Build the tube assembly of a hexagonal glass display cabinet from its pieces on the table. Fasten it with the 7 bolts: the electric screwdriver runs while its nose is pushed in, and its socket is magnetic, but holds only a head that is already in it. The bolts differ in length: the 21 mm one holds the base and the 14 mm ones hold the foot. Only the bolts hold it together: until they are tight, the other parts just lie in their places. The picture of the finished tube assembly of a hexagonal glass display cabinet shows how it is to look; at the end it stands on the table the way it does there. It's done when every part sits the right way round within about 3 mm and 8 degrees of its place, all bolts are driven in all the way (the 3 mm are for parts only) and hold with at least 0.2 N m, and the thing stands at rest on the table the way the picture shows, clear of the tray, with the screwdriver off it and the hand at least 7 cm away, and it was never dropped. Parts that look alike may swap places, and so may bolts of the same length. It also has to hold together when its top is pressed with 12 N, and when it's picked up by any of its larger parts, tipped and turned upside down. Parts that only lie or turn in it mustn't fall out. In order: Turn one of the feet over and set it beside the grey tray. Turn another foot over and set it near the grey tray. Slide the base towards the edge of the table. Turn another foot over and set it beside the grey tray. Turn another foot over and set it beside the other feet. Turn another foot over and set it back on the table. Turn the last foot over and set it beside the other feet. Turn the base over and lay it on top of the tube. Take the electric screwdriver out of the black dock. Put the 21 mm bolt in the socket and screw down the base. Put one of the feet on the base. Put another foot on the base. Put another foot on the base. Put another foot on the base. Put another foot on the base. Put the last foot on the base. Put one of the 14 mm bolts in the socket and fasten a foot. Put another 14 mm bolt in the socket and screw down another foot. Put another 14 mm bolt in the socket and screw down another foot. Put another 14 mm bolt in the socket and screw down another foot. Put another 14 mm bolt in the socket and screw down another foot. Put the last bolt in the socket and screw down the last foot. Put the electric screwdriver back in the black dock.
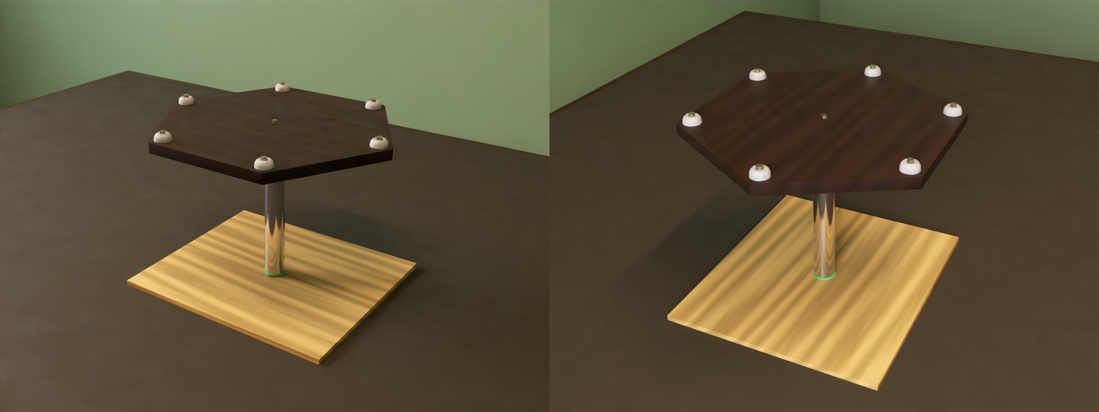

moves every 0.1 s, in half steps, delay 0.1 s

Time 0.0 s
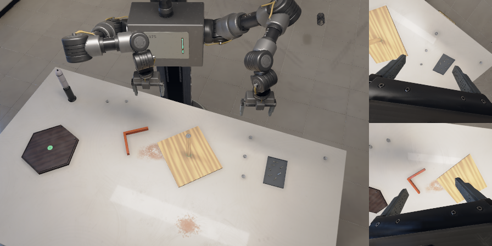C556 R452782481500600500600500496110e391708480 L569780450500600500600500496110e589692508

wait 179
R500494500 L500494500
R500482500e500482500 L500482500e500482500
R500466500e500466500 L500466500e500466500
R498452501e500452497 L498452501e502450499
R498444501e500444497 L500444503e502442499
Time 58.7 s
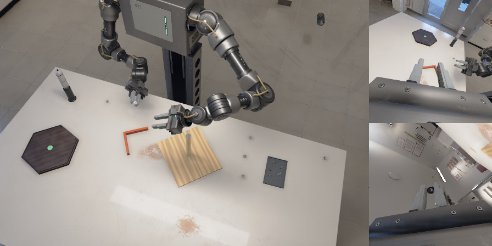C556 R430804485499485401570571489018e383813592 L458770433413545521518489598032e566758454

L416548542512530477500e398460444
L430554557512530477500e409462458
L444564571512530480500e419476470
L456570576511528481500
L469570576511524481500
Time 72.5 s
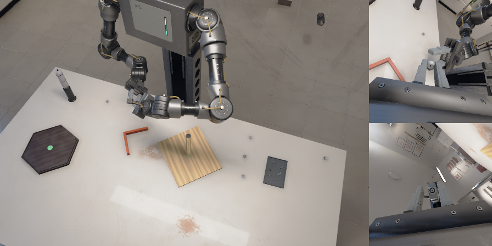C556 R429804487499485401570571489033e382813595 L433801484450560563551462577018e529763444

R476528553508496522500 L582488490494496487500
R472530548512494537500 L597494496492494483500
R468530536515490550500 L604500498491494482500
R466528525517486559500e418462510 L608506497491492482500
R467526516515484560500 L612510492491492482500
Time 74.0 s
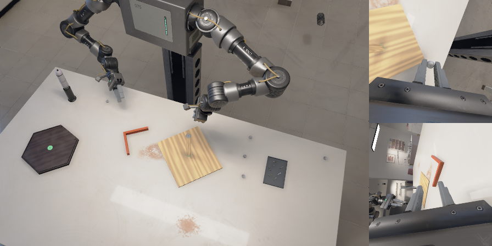C556 R408825508533530411451586511036e335782605 L504808471471588537519468593018e584738461

R465526520499458552500 L592532449489490483500
R466526522499454552500 L590534446487490484500
R466528522497452551500 L592534441486490486500
R465526523496452547500 L589534441487490487500
R466526522496452542500e473454483 L586536438487490487500
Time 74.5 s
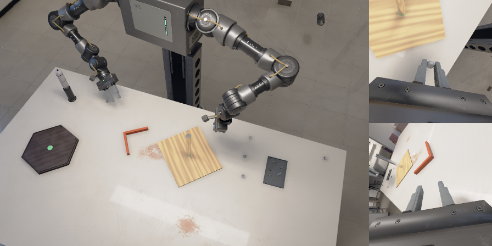C556 R398832514545549426416551483036e325768603 L530817456481595524505477597018e593732468

R464526522493450542500 L585538434489490486500
R464526522491446540500 L584538432487490487500
R463526525490444539500 L578536432487490487500
R468524524490446536500 L577536430487490487500
R471522521493450529500 L575538427487490487500
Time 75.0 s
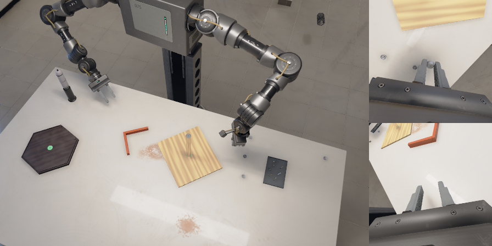C556 R390838520554563444420518443036e320759599 L551827440490599513495486599018e595731471

R476516514494460521500 L575540427487492490500
R483512511494470515500 L567542430487492490500
R489508509498482510500 L558544438488492492500
L542546450491494492500
L530546463493496495500e478524482
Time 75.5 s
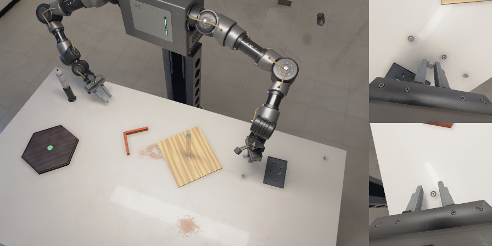C556 R384842523557570457440501420036e318755596 L568836424498600504487496599018e593736469

R500502500500500500500 L514544479
L504538489
L499530498
L497518500
L497508500
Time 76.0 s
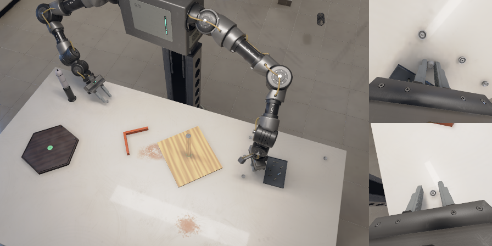C556 R384843524557571459441501419036e318755595 L573847418500600501485499599018e588742465

hold
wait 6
L500500500
L500504500
L498508501
L498510501
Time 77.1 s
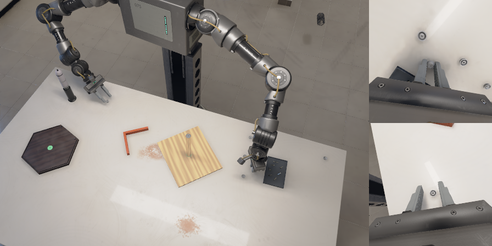C556 R384843524557571459441501419036e318755595 L573848418500600500485500599018e588743465

L500508500
L500508500
L500506500
L498506501
L500500500
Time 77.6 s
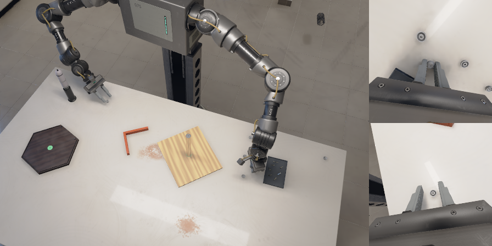C556 R384843524557571459441501419036e318755595 L573850418500600500485500599018e587744465

hold
hold
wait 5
L500500500500500500512
hold
hold
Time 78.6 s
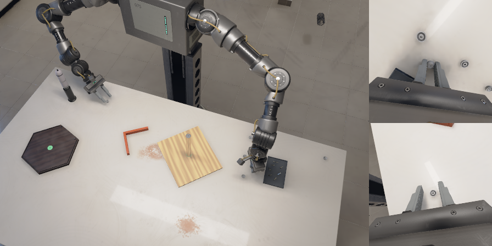C556 R384843524557571459441501419036e318755595 L573850418500600500485500599025e587744465

hold
L500496500
L498484501
L498470501
L500456500
L500454500
